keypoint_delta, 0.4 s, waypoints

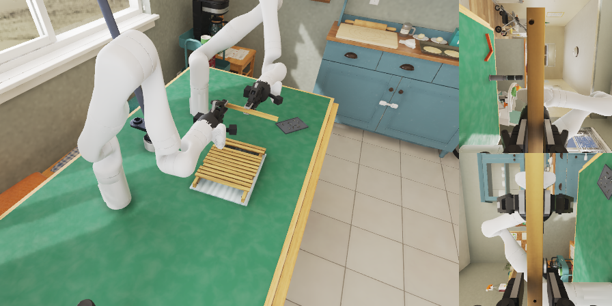R 6 559 845, 40 -1 92, 0 100 1, 24. L 99 558 855, -40 0 -92, 0 -100 0, 15. Camera 889, 4 67 74, 100 -5 0

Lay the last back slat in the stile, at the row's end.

R500500500499512500499488499 L500500500500504500500495500
